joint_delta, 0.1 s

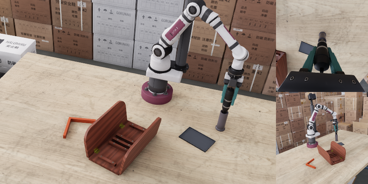R joints -70 23 103 -26 62 63, 163 360 172, 12 -2 -99, 7 100 -1, 37. Camera 1606 226 1195, -79 -16 -59, -25 97 7

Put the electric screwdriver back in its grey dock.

R500503503502493502491
